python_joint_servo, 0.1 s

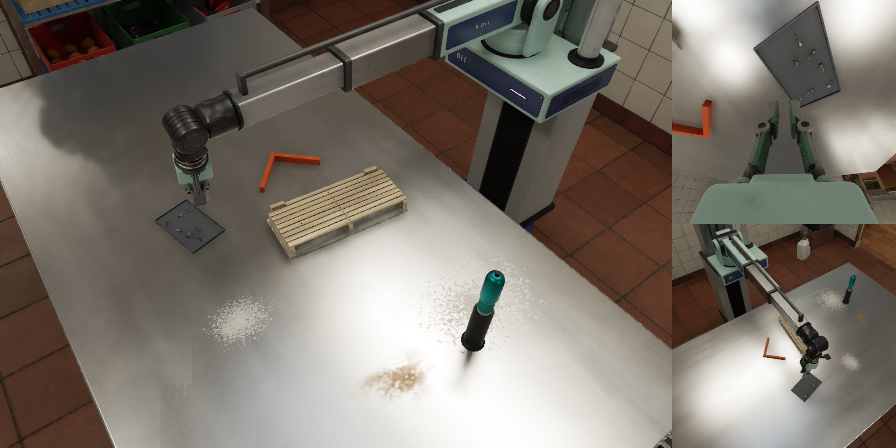R joints 2 89 223 223 -12 -90 104, 948 -79 91, -3 -22 -98, 96 -27 3, 13. Torso joints 605. Base. Camera 1203 821 987, -38 -54 -75, -82 58 0
arm.servo_j([0.035, 1.547, 0.223, 0.223, -0.215, -1.572, 1.815])
arm.gripper.move(0.013)
torso.move(0.605)
base.move(0.000, 0.000, 0.000)

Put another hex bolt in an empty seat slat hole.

arm.servo_j([0.086, 1.546, 0.236, 0.237, -0.092, -1.558, 2.160])
